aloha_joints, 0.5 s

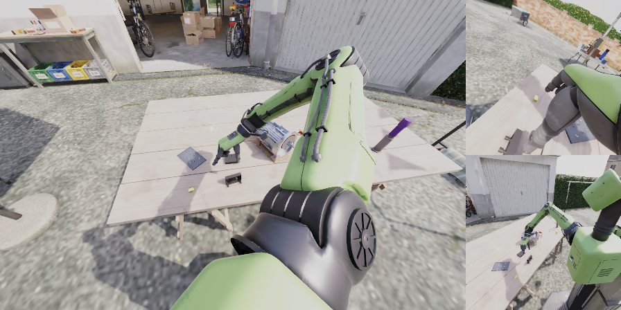R joints -47 109 97 43 70, 394 -340 163, -4 27 -96, 49 85 22, 66, tips 15 -9 124, 15 101 125, 6 43 74, -10 40 66. Torso joints 697. Base. Head -48 50. Camera 102 -58 688, 43 -48 -77, -74 -67 0
[-0.816, 1.896, 1.685, 0.752, 1.214, 0.69, 0.015, -0.009, 0.124, 0.015, 0.101, 0.125, 0.006, 0.043, 0.074, -0.010, 0.040, 0.066, 0.697, 0.000, 0.000, 0.000, -0.838, 0.871]

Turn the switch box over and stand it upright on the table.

[-0.804, 1.751, 1.857, 0.355, 0.921, 0.69, 0.015, -0.009, 0.124, 0.015, 0.102, 0.125, 0.006, 0.043, 0.074, -0.010, 0.040, 0.066, 0.697, 0.000, 0.000, 0.000, -0.836, 0.872]
